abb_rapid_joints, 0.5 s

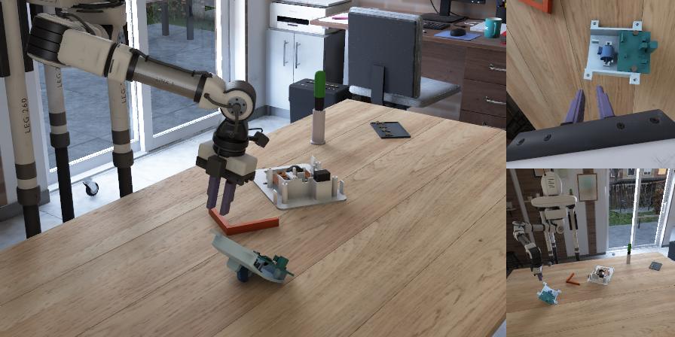R joints 59 105 -106 99 104 -83 -59, 712 -131 167, -17 -9 -98, 98 7 -17, 22. Torso joints 686. Base. Camera 1574 -1134 779, -57 73 -37, 79 61 0
MoveAbsJ [59.2,104.8,-106.2,98.8,104.3,-83.0,-59.0], vmax, fine, tool0;
g_MoveTo 22.0;
Set_torso [686.5];
Set_base [0.0,0.0,0.0];

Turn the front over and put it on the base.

MoveAbsJ [43.9,102.1,-110.4,81.8,104.9,-98.5,-92.4], vmax, fine, tool0;
Set_base [-0.1,0.0,0.0];
